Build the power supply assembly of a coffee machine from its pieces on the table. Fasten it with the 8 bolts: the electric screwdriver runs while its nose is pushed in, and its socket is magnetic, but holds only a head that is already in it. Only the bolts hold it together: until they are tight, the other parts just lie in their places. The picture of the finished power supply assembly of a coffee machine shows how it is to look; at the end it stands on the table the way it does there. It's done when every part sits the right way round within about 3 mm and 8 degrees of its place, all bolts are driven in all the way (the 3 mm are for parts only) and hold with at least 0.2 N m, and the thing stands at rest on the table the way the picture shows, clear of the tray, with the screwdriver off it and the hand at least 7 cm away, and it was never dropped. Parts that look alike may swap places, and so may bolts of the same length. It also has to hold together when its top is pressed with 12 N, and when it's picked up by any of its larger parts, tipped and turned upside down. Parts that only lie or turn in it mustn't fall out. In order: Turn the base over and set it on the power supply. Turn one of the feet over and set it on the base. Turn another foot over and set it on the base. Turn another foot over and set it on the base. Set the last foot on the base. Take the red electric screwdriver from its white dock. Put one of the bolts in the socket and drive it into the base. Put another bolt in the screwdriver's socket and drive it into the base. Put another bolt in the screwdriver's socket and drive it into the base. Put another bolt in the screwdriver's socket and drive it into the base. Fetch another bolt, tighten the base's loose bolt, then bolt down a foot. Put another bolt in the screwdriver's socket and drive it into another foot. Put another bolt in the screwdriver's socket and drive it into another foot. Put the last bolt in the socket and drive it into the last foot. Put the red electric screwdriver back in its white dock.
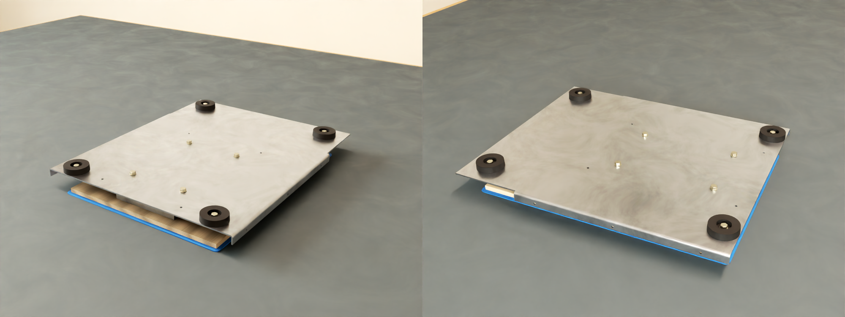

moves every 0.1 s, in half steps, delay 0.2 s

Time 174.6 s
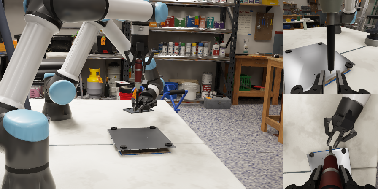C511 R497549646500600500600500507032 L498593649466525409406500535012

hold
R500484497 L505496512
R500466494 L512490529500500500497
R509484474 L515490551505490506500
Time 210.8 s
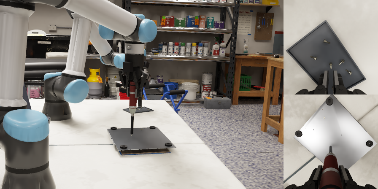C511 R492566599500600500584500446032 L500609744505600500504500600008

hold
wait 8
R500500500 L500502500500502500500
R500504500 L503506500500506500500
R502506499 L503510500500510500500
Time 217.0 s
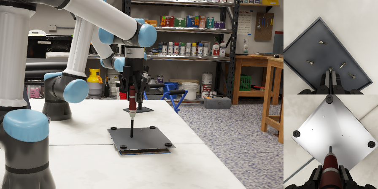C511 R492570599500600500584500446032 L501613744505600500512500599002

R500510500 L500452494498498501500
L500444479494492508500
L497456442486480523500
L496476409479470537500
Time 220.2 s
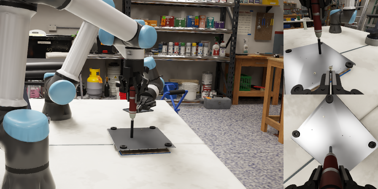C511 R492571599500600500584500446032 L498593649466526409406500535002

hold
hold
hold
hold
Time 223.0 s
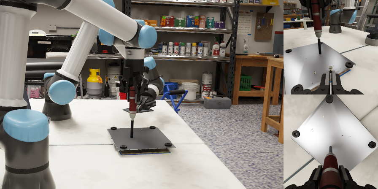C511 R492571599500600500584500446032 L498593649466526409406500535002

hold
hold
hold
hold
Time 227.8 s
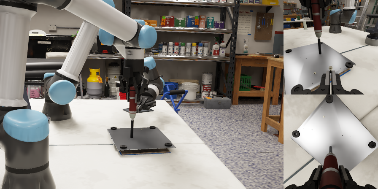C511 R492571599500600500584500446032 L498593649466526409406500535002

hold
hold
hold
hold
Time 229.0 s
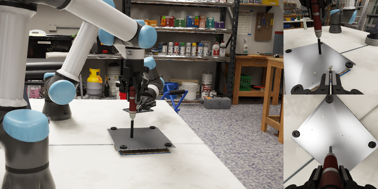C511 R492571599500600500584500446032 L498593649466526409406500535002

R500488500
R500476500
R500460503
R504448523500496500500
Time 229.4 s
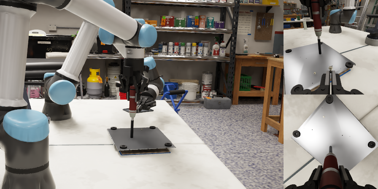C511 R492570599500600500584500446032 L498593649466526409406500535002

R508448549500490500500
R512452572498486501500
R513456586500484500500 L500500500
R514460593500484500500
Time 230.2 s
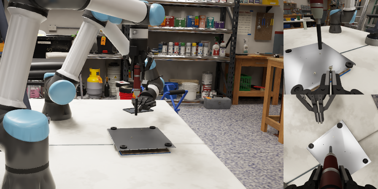C511 R496551624500600500592500461032 L498593649466526410406500535002

R513470573500486500500
R508492546501492502500
R504514523501496502500
R502516509
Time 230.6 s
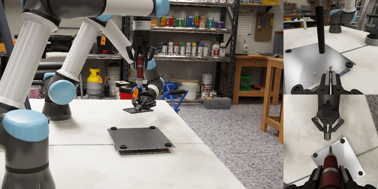C511 R499544642500600500596500472032 L498593649466526410406500535002

hold
hold
hold
hold
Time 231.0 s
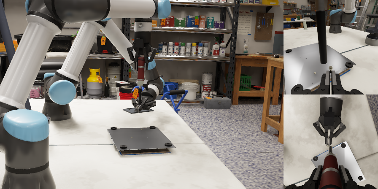C511 R500546645500600500596500474032 L498593649466526409406500535002

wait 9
R496500501
R493504504
R490506503
R490506503
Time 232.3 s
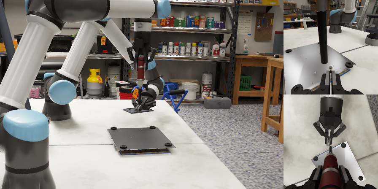C511 R499546645500600500596501473032 L498593649466526409406500535002

R490506503
R494506502
R498504501
R500502500
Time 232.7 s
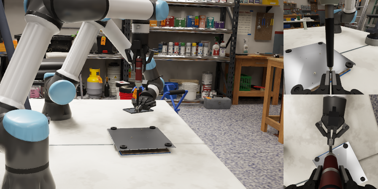C511 R497548646500600500596500473032 L498593649466526409406500535002

R498502501
R498502501
R499502498
hold
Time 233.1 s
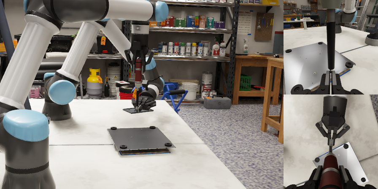C511 R497549647500600500596500473032 L498593649466526410406500535002

R500502497 L500498500
R503502497
R504502499
R503502503
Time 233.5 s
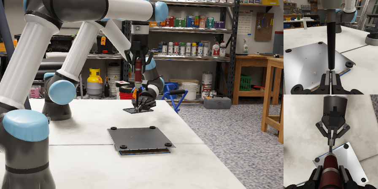C511 R497549646500600501596501473032 L498593649466526410406500535002

R501502504
R498502504
R497502503
R496502501
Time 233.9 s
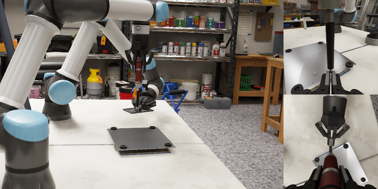C511 R497549646499600500596501473032 L498593649466526410406500535002

R496502498
R500504497
hold
hold
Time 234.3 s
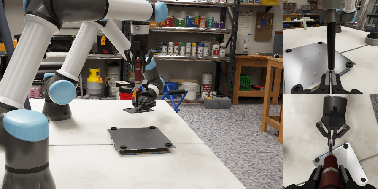C511 R496549647500600500596500473032 L498593649466526410406500535002

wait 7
R500500500
R500496500
R500496500500494500500
R500496500500484500500
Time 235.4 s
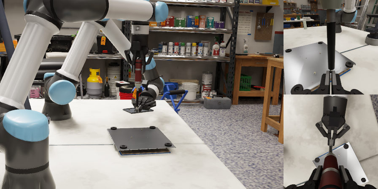C511 R497549646500600500596500473032 L498593649466526410406500535002

R500498500500484500500
R500500500
hold
R502502499
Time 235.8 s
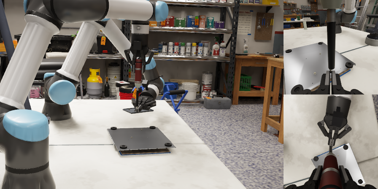C511 R497548646499600500598501481032 L498593649466526409406500535002

hold
R503502500
hold
R500502503
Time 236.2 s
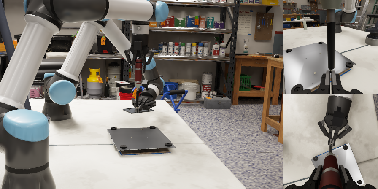C511 R497549646499600500598501482032 L498593649466526410406500535002

hold
R497500503
R497500500
R497500497
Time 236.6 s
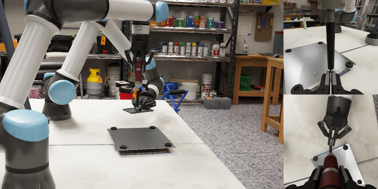C511 R497549647500600500598500482032 L498593649466526410406500535002

R500500494
R502502496
R503502500
hold
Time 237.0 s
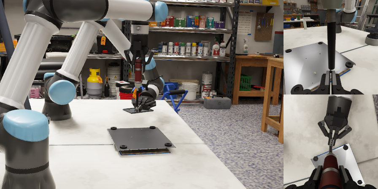C511 R496549646500600500598500482032 L498593649466526410406500535002

R500502503
hold
hold
hold
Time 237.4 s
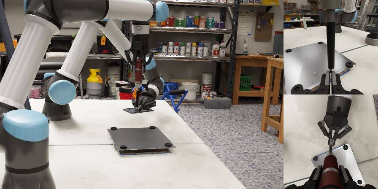C511 R497549646499600500598501482032 L498593649466526410406500535002

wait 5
R500500500
R500496500
R500496500500516500500
R500496500500534500500
R500498500500528500500
R500500500
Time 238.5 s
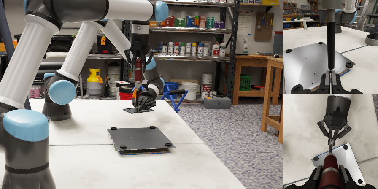C511 R497548646499600500597500477032 L498593649466526409406500535002

R501500502500502500500
R501502502
hold
R498500501
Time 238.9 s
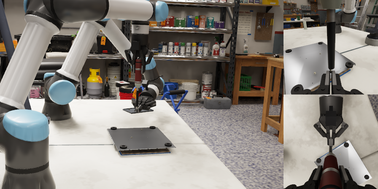C511 R497549646499600500594500465032 L498593649466526410406500535002

R497500500
hold
R500500497
R502500496
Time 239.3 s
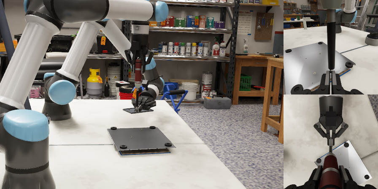C511 R497549647500600500594500465032 L498593649466526410406500535002

R505500496
R506502500500500500500
R501500504
R500500506
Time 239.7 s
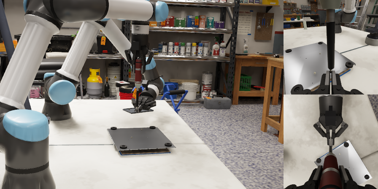C511 R497549646499600500594501465032 L498593649466526410406500535002

R498500504
R498502501
R499502498
hold
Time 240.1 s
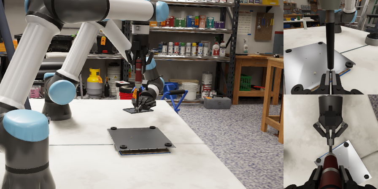C511 R497549647499600499594500465032 L498593649466526410406500535002

hold
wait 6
R500498500
R500494500
R498494501503492500500
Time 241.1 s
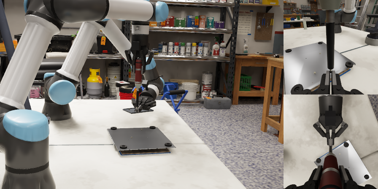C511 R497549646500600500594500465032 L498593649466526410406500535002

R498496501503484500500
R500498500500486500500
R502500499
hold
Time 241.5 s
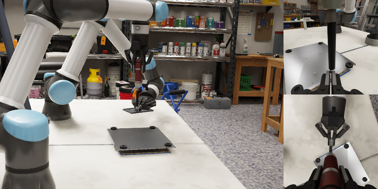C511 R497548646499600501596501472032 L498593649466526409406500535002

R499502498
hold
R500502497
hold
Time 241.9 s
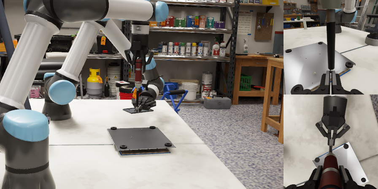C511 R497549646500600501596501473032 L498593649466526410406500535002

R504500499
R503500503
R501500504
R498500504
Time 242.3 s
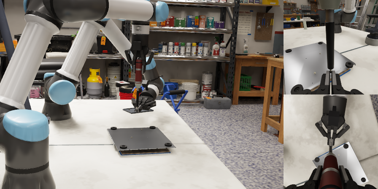C511 R497549646499600500596501473032 L498593649466526410406500535002

R497500503
R496500501
R496498498
R499498498
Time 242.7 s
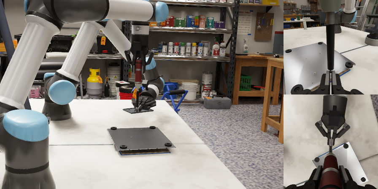C511 R497549646500600499596500473032 L498593649466526410406500535002

R503500500
hold
hold
hold
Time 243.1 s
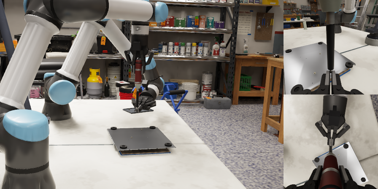C511 R497549646500600500596500473032 L498593649466526410406500535002

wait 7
L500500500500500500514
L500500500500500500506
hold
hold
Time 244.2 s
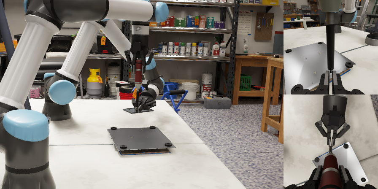C511 R497549646499600500596501473032 L498593649466526410406500535019

hold
hold
hold
hold
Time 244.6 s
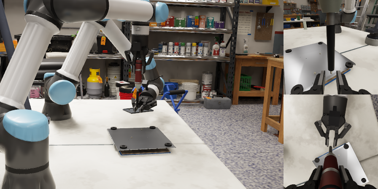C511 R497549646499600500596501473032 L498593649466526410406500535018

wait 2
R500494500 L501500502
R500480497 L506496516
R502468490 L511490538502502499497
R510482462 L511492559504512489500
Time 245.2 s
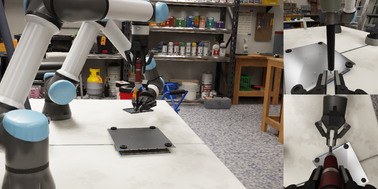C511 R497549646499600500596501473032 L498593649466526410406500535012

R518508432 L510498576506522479500
R524528414 L504504581508532469500
R525534407 L497508582511538464500
R525534407 L494510582511542461500
